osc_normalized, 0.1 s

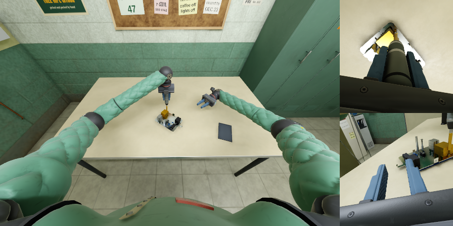R 776 -246 121, -57 82 -5, 82 58 0, 31. L 807 15 167, 3 0 -100, 0 -100 0, 29. Base. Head -1 47. Camera 147 -4 733, 67 -1 -74, -1 -100 0

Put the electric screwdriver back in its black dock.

[0.000, 0.000, 0.000, 0.000, 0.000, 0.000, 0.45, 0.001, -0.001, 0.091, 0.000, 0.000, 0.000, 1.00, 0.000, 0.000, 0.000, 0.000, 0.000]
